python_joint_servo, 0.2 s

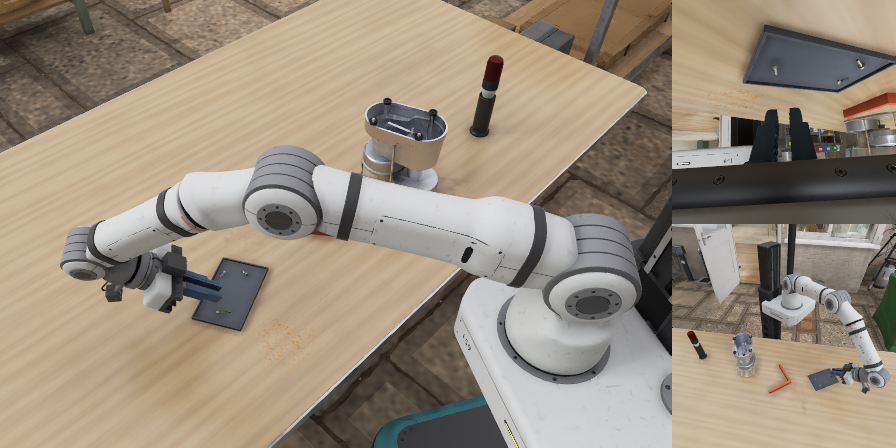R joints 24 74 51 -15 104 -16, 543 -278 826, -77 7 -63, -9 -100 -1, 10. Torso joints 505. Base. Camera 508 372 1679, -19 -65 -74, -96 27 1
arm.servo_j([0.422, 1.290, 0.896, -0.255, 1.811, -0.283])
arm.gripper.move(0.010)
torso.move(0.505)
base.move(0.000, 0.000, 0.000)

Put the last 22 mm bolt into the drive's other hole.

arm.servo_j([0.412, 1.399, 0.764, -0.260, 1.896, -0.267])
